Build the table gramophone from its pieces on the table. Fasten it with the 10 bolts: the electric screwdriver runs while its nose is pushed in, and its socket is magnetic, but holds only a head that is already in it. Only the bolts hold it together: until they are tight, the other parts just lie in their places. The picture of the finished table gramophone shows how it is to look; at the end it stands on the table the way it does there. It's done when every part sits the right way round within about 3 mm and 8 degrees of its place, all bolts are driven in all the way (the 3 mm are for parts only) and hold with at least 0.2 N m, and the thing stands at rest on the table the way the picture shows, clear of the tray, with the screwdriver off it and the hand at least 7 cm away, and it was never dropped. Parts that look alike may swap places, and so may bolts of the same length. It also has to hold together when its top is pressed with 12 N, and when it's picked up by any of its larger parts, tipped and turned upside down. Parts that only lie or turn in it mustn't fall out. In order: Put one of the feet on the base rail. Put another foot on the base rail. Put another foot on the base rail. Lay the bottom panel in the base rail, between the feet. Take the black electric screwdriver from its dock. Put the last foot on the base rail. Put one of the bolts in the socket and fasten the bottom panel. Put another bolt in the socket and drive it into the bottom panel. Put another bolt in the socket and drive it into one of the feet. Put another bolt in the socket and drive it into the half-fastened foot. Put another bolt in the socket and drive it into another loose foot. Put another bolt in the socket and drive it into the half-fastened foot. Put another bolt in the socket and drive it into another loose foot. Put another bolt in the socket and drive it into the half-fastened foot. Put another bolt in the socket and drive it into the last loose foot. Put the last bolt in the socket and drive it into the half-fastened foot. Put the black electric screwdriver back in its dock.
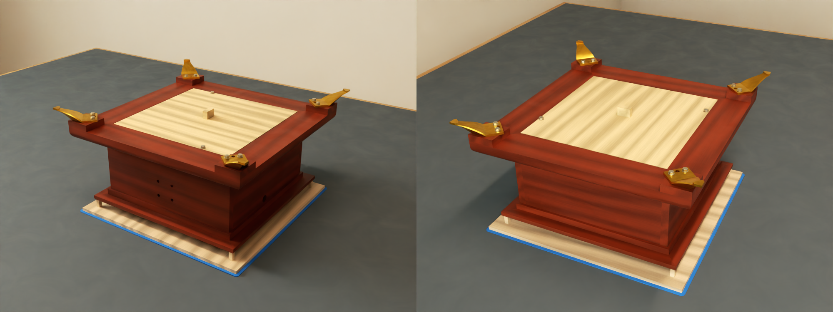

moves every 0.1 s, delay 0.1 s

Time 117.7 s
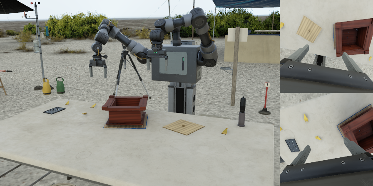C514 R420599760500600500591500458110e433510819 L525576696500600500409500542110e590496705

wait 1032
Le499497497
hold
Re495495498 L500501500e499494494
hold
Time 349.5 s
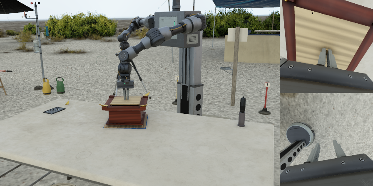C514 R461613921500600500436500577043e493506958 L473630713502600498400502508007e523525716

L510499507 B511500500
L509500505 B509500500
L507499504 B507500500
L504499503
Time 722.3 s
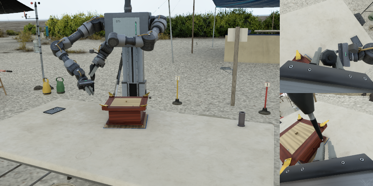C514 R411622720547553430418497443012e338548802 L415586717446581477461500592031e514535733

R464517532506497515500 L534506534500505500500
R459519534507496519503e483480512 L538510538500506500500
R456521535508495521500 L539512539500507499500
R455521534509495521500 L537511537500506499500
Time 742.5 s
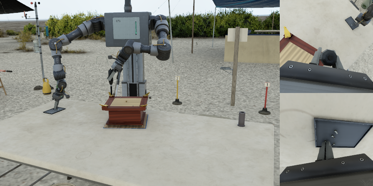C514 R325668791466594506481500402002e333543805 L440600743444581485474500597031e539551737

hold
hold
hold
hold
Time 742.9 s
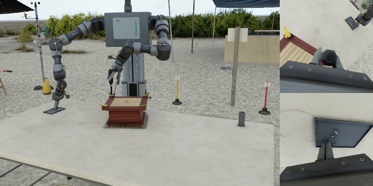C514 R325668791466594506481500402002e333543805 L440600743444581485474500597031e539551737

hold
hold
hold
R501499500
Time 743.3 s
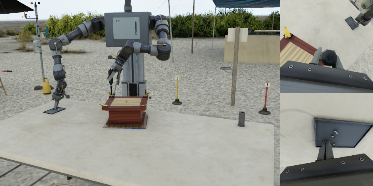C514 R325668791466594506481500402002e333543805 L440600743444581485474500597031e539551737

R502495499 L500501500
R504489496498501499500 L500504500
R512482489495502496500 L500505500
R523477481491504494500 L500505500
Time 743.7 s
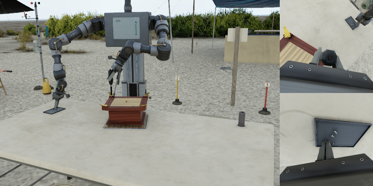C514 R326665790467594505481498402002e331540806 L440602743444581485474500597031e539552737

R533477473488506491500e489481505 L501506500
R541479466485508488500 L501506500
R545481462484509486500 L500506500
R547481461484510485500
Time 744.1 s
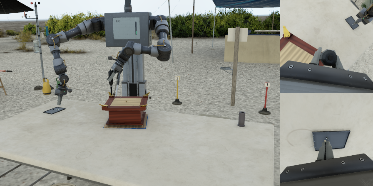C514 R340656778480597490471484406002e328534809 L440602743444581485474500597031e539553738

R547481461484509484500
R547481462485509483500 L500505500
R546481462485509483500
R546481462486509482500
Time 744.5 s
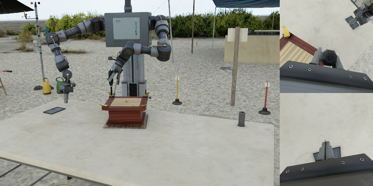C514 R358648763497596471455473415002e327534810 L440602743444581485474500597031e539553738

R547480462487508482500
R547478462488508481500e504505495
R547477463488508481500
R548477463488507480500
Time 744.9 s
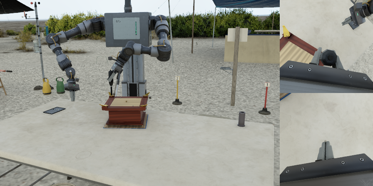C514 R376640748515587454438472426002e328536809 L440603743444581485474500597031e539553738

R547477464489507480500 L499505500
R546476463490506479500
R546476463491506479500e513514487
R546476462491505479500
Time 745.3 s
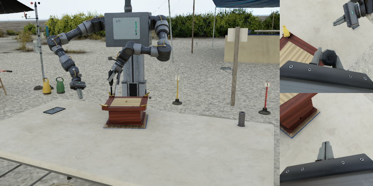C514 R394630733533573440425481436002e332541805 L440603743444581485474501597031e539553738

R544477464492504479500
R540479467492504480500 L500505500
R530483474494503485500
R521489483496502490500
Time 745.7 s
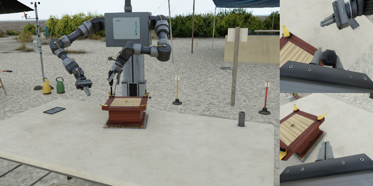C514 R411621719546555430418496442002e339548800 L440603743444581485474500597031e539553738

R510495491498501495500
hold
R500500499500500499500 L499505500
hold
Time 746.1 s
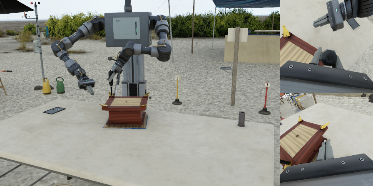C514 R415619716549550428417499444002e340550799 L440603743444581485474500597031e539553738

hold
L500505500
hold
hold
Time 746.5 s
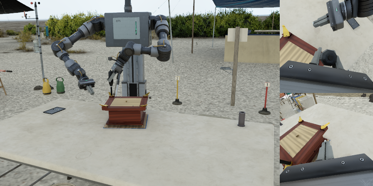C514 R415619716549549428418500443002e340550799 L440603743444581485474500597031e539553738

hold
hold
L500505500
hold
